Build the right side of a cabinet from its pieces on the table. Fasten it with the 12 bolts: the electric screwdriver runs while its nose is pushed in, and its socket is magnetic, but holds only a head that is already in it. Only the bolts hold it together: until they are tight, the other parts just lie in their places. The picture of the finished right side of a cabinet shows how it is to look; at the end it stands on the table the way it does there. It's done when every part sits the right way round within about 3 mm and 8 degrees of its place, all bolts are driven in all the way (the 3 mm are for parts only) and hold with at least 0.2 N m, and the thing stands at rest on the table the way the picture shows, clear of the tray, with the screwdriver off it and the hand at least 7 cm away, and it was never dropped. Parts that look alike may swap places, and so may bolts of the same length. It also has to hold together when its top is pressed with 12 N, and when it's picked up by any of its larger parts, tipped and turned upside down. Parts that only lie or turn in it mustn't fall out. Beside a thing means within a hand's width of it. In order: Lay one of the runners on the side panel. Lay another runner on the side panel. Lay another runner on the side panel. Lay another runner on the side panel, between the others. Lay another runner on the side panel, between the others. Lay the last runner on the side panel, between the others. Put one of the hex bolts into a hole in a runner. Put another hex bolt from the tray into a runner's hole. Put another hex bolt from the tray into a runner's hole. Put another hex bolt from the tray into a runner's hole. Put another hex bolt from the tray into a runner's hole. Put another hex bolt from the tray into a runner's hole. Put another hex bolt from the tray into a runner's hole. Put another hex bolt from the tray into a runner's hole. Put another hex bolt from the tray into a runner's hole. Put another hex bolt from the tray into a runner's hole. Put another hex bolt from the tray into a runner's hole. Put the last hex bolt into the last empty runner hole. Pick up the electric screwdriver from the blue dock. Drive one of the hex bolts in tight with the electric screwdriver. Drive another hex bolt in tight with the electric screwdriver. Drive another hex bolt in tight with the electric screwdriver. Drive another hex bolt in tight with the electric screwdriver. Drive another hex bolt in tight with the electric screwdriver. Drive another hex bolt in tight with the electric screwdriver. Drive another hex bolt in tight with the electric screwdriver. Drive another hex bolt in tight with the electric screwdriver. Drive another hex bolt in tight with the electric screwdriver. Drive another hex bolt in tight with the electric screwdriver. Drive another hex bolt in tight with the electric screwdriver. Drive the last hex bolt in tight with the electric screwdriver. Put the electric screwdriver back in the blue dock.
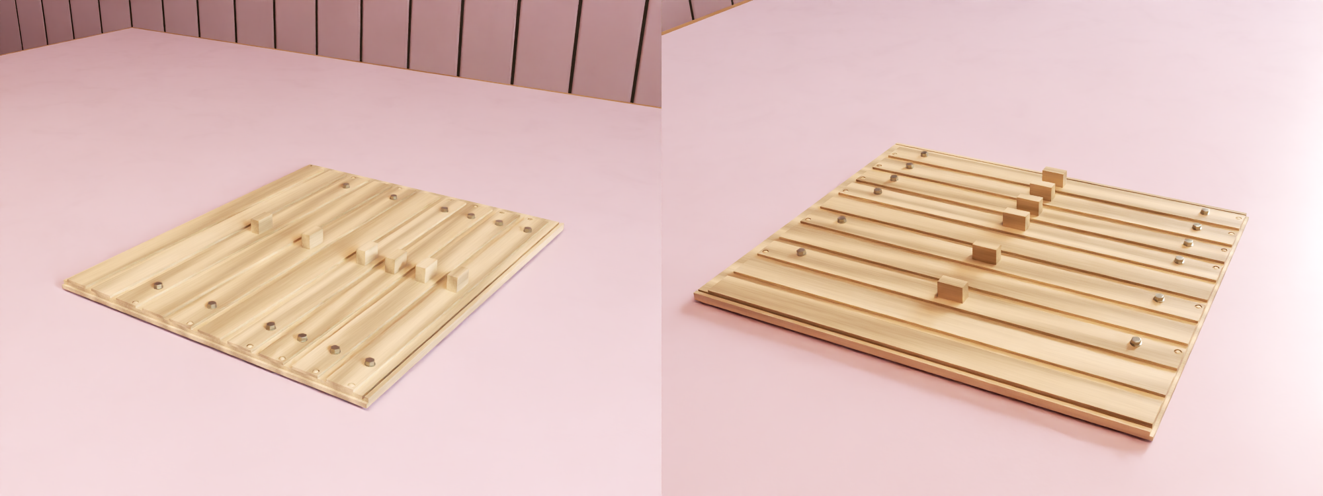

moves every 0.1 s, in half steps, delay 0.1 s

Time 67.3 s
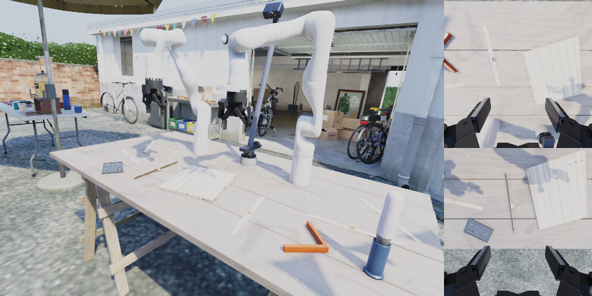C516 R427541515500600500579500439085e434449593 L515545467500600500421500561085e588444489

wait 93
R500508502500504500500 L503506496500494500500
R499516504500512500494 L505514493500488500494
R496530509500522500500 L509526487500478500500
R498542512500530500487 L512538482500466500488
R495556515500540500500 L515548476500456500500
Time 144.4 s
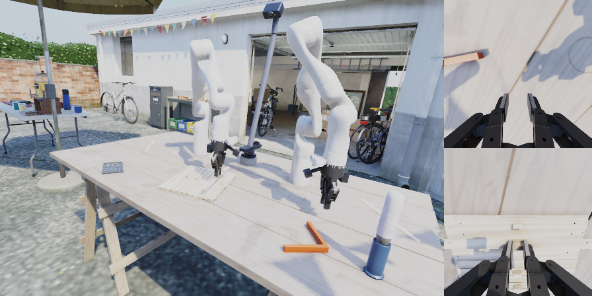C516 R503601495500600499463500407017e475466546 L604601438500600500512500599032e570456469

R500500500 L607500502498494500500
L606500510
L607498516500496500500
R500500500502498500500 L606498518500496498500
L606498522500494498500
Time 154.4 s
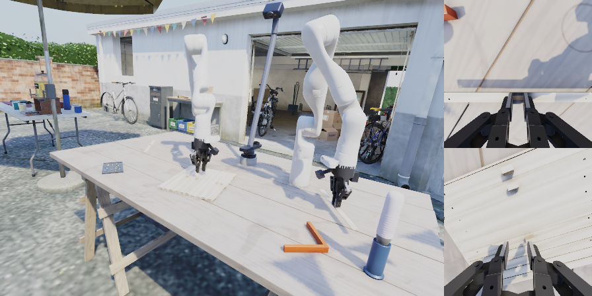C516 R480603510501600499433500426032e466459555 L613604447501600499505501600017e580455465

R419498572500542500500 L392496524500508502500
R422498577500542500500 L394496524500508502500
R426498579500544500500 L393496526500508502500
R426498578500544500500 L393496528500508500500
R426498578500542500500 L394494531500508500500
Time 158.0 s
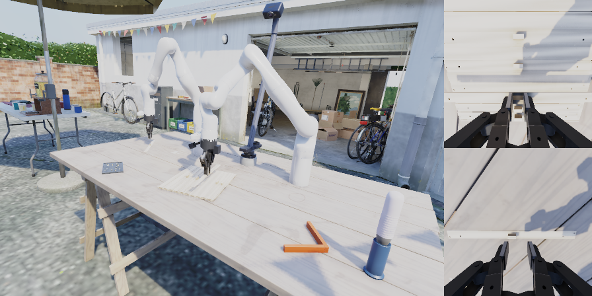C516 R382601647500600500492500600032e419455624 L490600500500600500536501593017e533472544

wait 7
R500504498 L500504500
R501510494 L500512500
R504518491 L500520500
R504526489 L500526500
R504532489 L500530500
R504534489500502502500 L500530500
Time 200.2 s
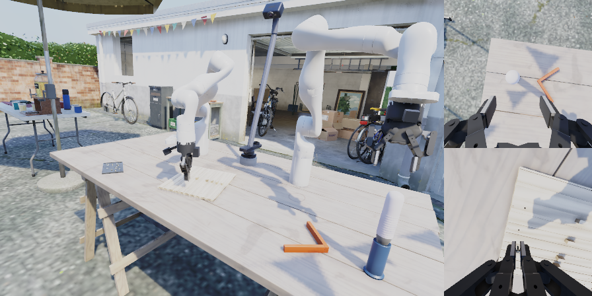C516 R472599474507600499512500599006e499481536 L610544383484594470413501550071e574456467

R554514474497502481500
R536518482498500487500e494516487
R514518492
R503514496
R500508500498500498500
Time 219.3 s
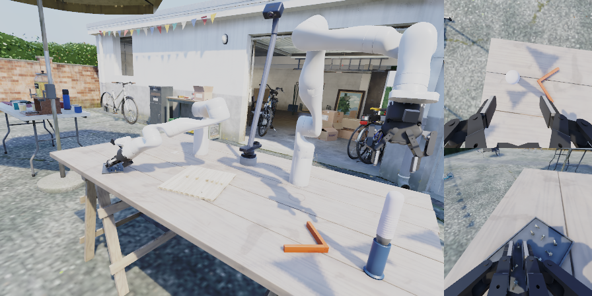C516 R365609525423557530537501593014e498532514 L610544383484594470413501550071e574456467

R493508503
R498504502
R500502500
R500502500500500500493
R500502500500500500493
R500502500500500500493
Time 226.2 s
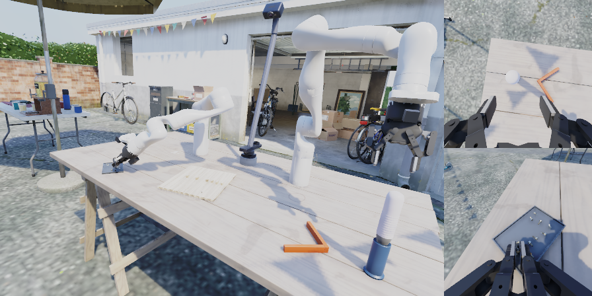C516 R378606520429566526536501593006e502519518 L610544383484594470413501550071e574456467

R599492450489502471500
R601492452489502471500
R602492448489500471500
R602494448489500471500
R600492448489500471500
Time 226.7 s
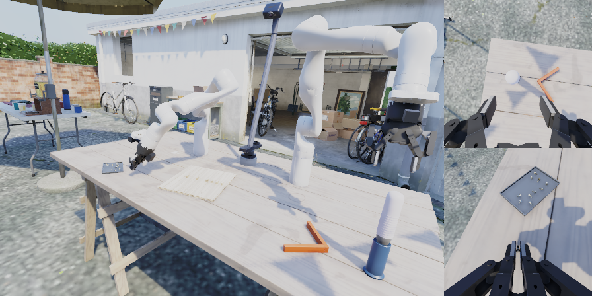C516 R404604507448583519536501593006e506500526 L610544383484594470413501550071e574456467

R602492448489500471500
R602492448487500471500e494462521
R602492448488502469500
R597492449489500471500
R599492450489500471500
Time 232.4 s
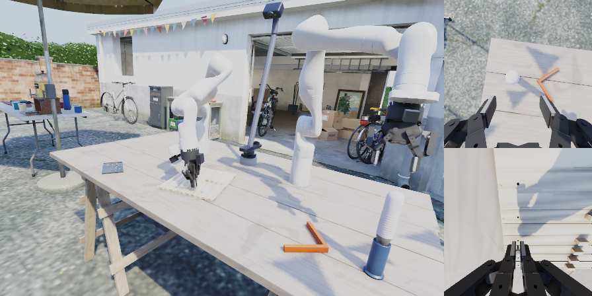C516 R478606472515599494537500593006e499484534 L610544383484594470413501550071e574456467

R500510500
R502506500
R498502502
hold
R498500500
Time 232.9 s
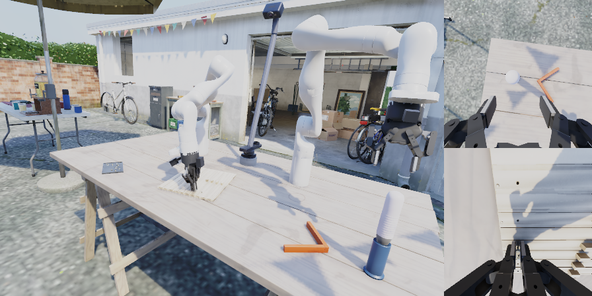C516 R478609473515599494537500593006e500486533 L610544383484594470413501550071e574456467

hold
R498502498
hold
R500502498
hold
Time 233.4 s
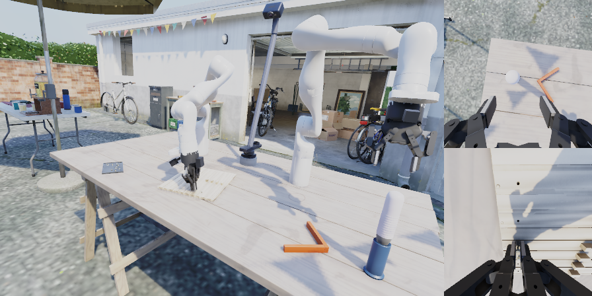C516 R478609472515599494537500593006e500486532 L610544383484594470413501550071e574456467

hold
R502502500
hold
R500502502
R498500502
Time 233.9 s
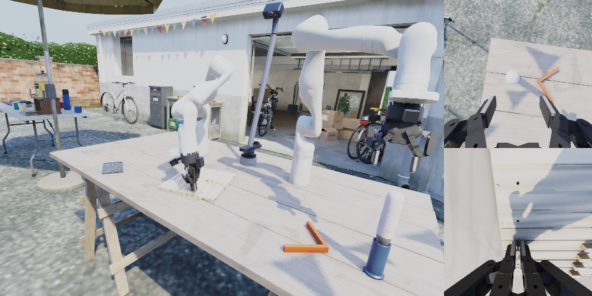C516 R478610472515599493537501593006e500486532 L610544383484594470413501550071e574456467

hold
hold
R498500498
hold
R500502500
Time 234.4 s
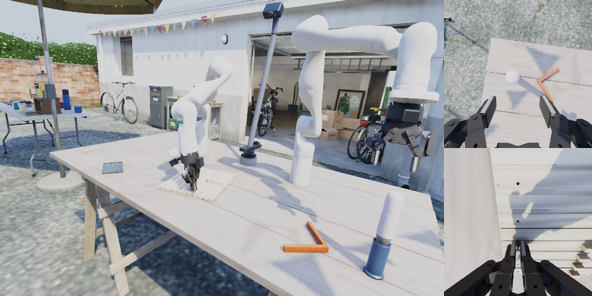C516 R478610472515599493537500593006e499486532 L610544383484594470413501550071e574456467

R500502500
hold
hold
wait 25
R500502500500500500504
hold
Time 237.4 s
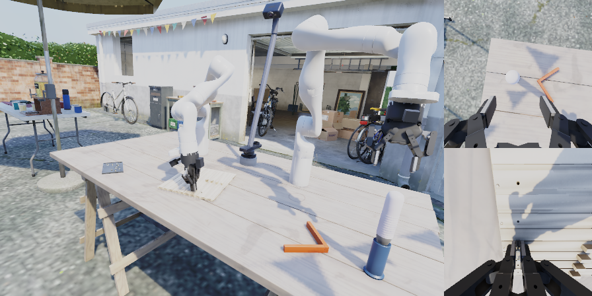C516 R478610472515599493537501593006e500486532 L610544383484594470413501550071e574456467

hold
hold
R500498500
R500492500
R500484500
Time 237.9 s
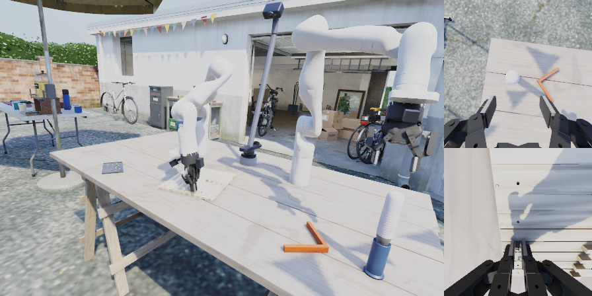C516 R478610472515599494537500593010e500487532 L610544383484594470413501550071e574456467

R500476500500498500500
R493474503500494500500
R484472507500486502500
R475478516500474502500
R468484520500464502500
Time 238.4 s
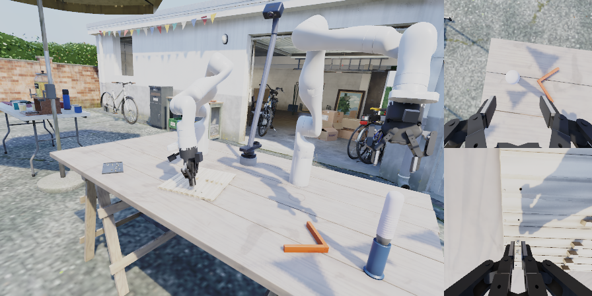C516 R475604474515599494530501596011e498483534 L610544383484594470413501550071e574456467

R460494527502458502500
R460496527500454502500
R456496528500454502500
R454498530500454502500
R454498530500452502500e467492500
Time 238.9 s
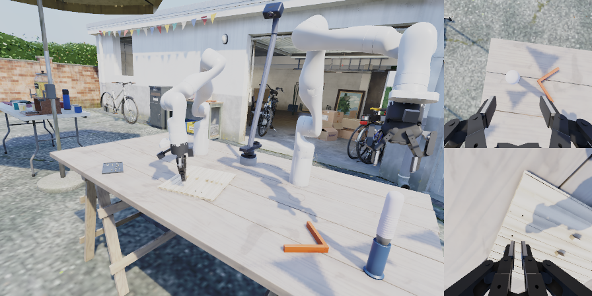C516 R464602480514599500490502599011e490479535 L610544383484594470413501550071e574456467

R456498528498452502500
R454498528498452502500
R454500528500452502500
R454498528500452502500
R456496528498452500500
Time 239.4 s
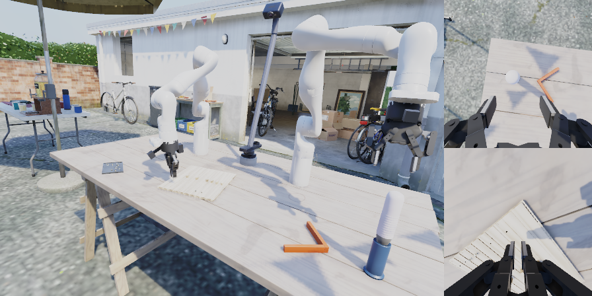C516 R452602487511599504447502585011e480476536 L610544383484594470413501550071e574456467

R454496530498452500500
R456498530498452502500
R456498528498452502500e476490510
R456498528498452500500
R452498529498452500500
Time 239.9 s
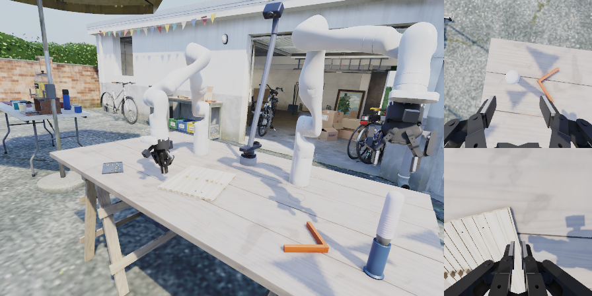C516 R440601494508599507415504553011e471473538 L610544383484594470413501550071e574456467

R454498530498452500500
R456498528498452500500
R454498528498452500500
R454498528498454500500
R454498526498454500500
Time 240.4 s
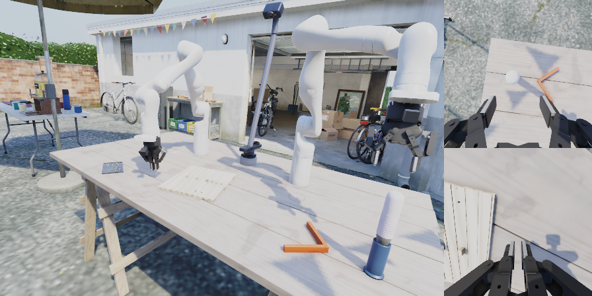C516 R428601502506600508401505511011e461470542 L610544383484594470413501550071e574456467

R454498526498452500500
R454498528498452500500
R456496528498452498500
R456496528498452498500e468492520
R454498528498452498500
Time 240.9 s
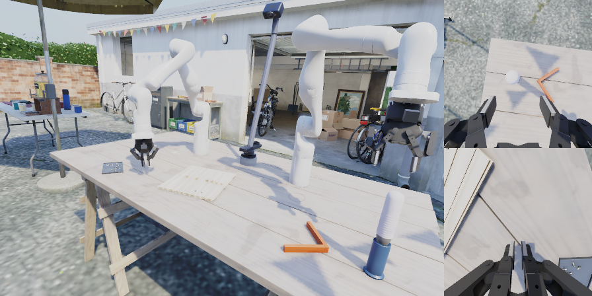C516 R416600508503600508406506467010e451468547 L610544383484594470413501550071e574456467

R456500530498452498500
R456500530498454498500
R456498528498454498500
R456498528500452498500
R454498528500452498500
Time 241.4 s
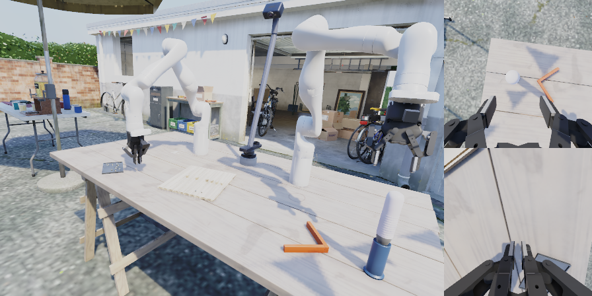C516 R404600516501600508429507430011e441466553 L610544383484594470413501550071e574456467

R454498528498452498500
R454498530498452498500
R456496528500452498500
R454496528500454498500
R454498530500454498500e469502523
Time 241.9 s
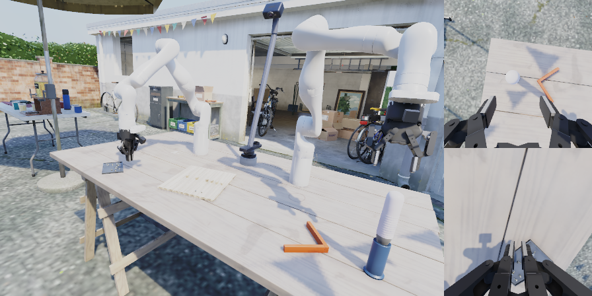C516 R392599523499600508467507406010e431465560 L610544383484594470413501550071e574456466

R454498530500452498500
R456498526500452498500
R454498528502452498500
R458500529502454498500
R458502527502454498500
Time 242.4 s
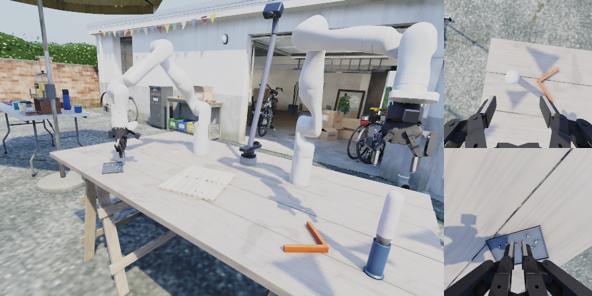C516 R380598531498600508511509401011e422466567 L610544383484594470413501550071e574456467

R461506523500458498500
R470512519500468498500
R479514514502478500500
R489512506502488500500
R495508503500496500500
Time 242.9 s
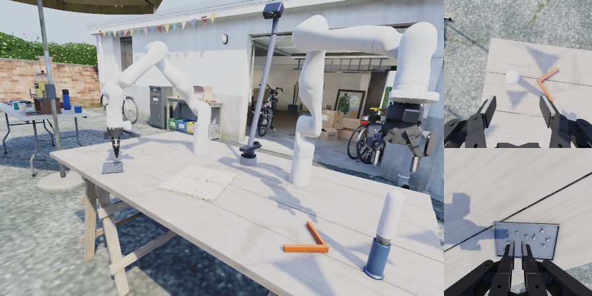C516 R372601536496600509541510409011e414468573 L610544383484594470413501550071e574456467

hold
hold
R500500500
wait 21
R504506501
R506514503
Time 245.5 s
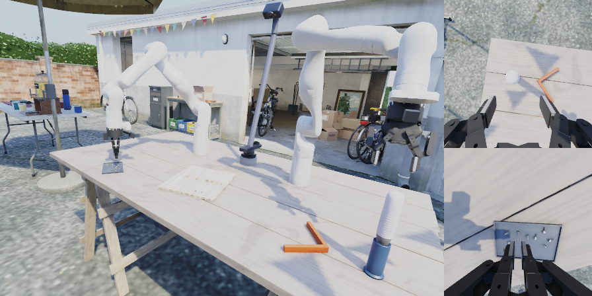C516 R371601536496600508541509409011e414469573 L610544383484594470413501550071e574456467

R509528506500498500500
R511536508
R511536508
R507528505
R504522503
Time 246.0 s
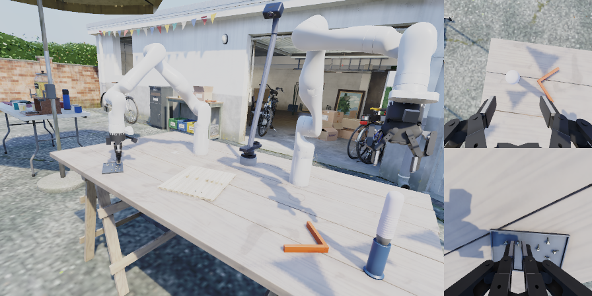C516 R373608538496600509542509410011e412471571 L610544383484594470413501550071e574456467

R502516502
R500510500
hold
R500502500
R500502500500500500490
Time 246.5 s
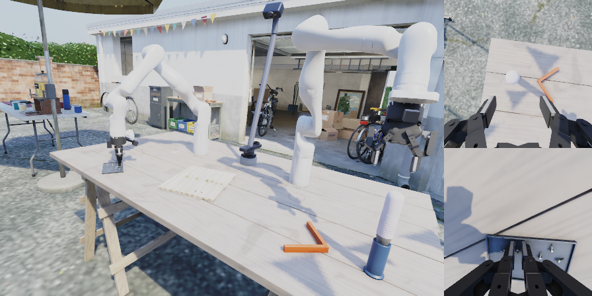C516 R374612538496600508542509410010e411473570 L610544383484594470413501550071e574456467

hold
hold
hold
hold
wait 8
R500496500
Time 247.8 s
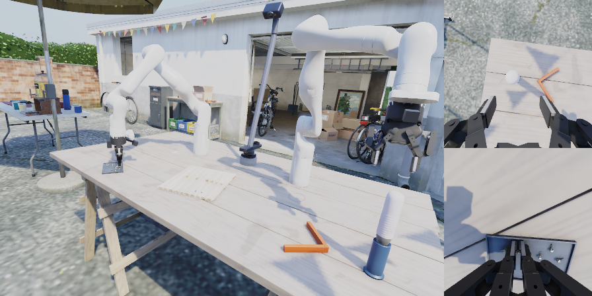C516 R374612538496600508542509410006e411473570 L610544383484594470413501550071e574456467

R502490500
R507480497500498498500
R515474495503500496500e515488499
R534474492504500491500
R557478489505500485500
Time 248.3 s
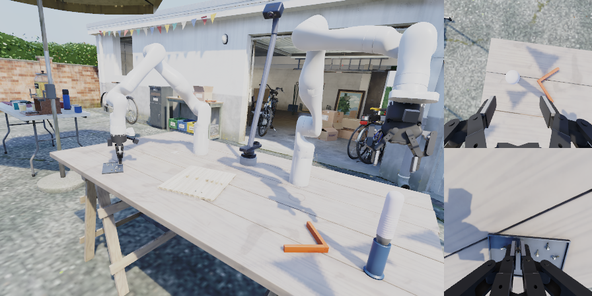C516 R375609538497600509542509410006e413471571 L610544383484594470413501550071e574456467

R580486487508500479500
R597492484509500473500
R607496484512500472500e503512476
R607496484510500469500
R609496482510500469500
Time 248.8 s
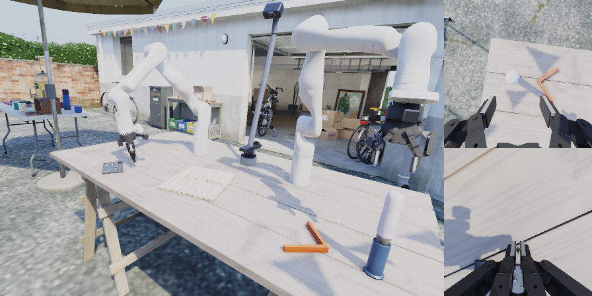C516 R397605535516597516544508410006e415471568 L610544383484594470413501550071e574456467

R607496484512502470500
R610496480512502470500e496526467
R608498480512502470500
R607498482510502469500
R605496481510502469500
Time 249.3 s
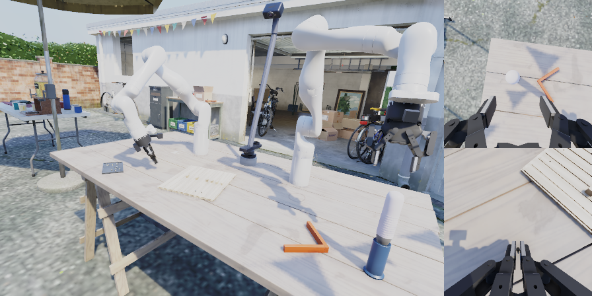C516 R426603531541588526545506411006e414477561 L610544383484594470413501550071e574456467

R605494481510502469500
R609494482510502469500e497538461
R607494482510502469500
R607496482512502470500
R605496481512502472500
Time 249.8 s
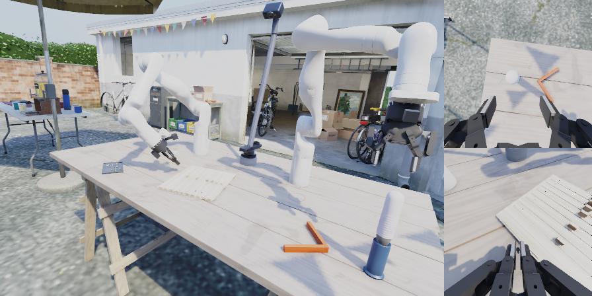C516 R455602526562571533545503411006e413486552 L610544383484594470413501550071e574456467

R607494484510502471500
R601498485509502473500
R592504485509504475500
R572510487508504479500
R549516491505502485500e503544474
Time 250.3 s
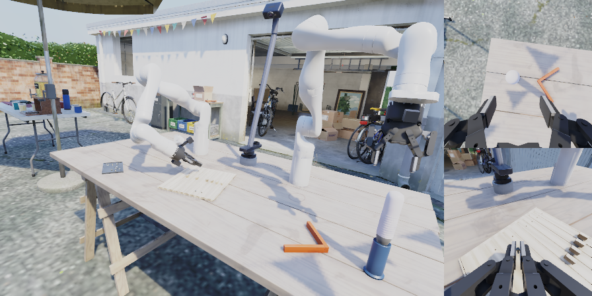C516 R482601523578550539544501410006e413500541 L610544383484594470413501550071e574456467

R525518497
R509516498
R500510498500502500500
hold
hold
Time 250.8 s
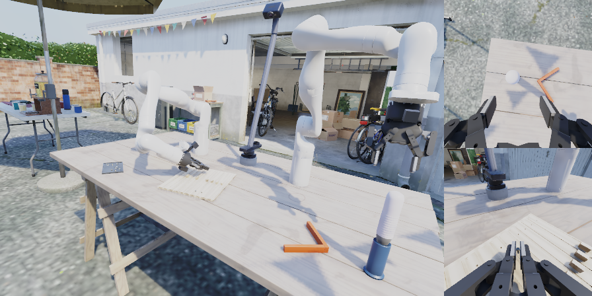C516 R489604522581543539543501410006e414507537 L610544383484594470413501550071e574456467

hold
hold
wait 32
R502500502
R507500503
R519500508
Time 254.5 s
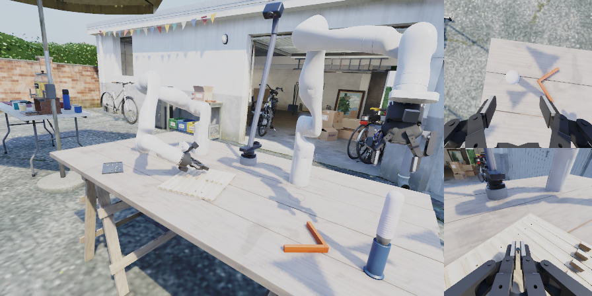C516 R489605522581543539543501410006e413507537 L610544383484594470413501550071e574456467

R534500515
R543502518
R544504516
R536506515
R524510511
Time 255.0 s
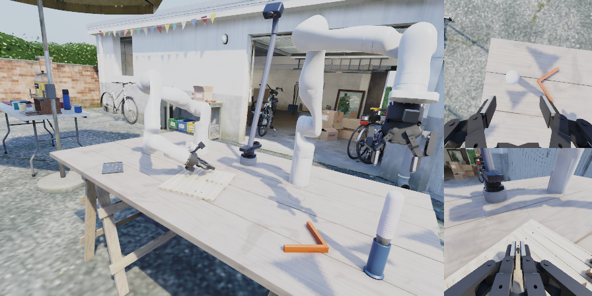C516 R497605525581543539543501410006e416506536 L610544383484594470413501550071e574456467

R513514507
R506512503
R502510502
R500506500
R502502498
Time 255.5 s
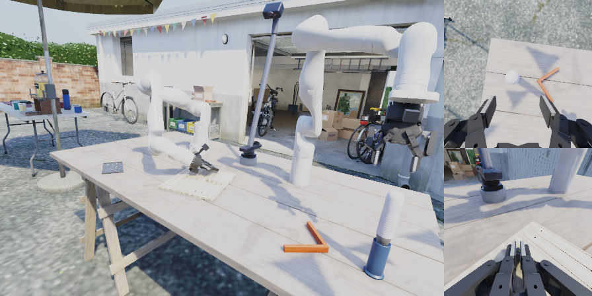C516 R501608527581543539543501410006e416508535 L610544383484594470413501550071e574456467

R502500500
R502500502
hold
R500500502
hold
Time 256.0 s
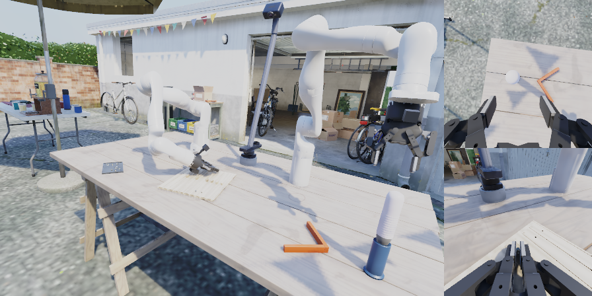C516 R501608527581543539543501410006e416508535 L610544383484594470413501550071e574456467

R498500502
R498500500
hold
R500502498
hold
